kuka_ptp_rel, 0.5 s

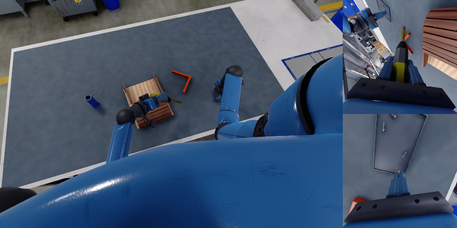R joints 31 9 82 5 -93 -124, 437 -409 39, 0 9 -100, -100 -6 -1, 2. L joints -25 -11 111 37 -49 6, 451 -68 194, 50 -73 -47, 35 66 -66, 38. Torso joints 740. Base. Camera 85 -16 880, 35 -10 -93, -28 -96 0

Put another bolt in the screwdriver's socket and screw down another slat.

R: PTP_REL {A1 -1.93, A2 -2.00, A3 3.66, A4 6.83, A5 -4.01, A6 45.79}
R: GRIP(0.2)
L: GRIP(28.0)
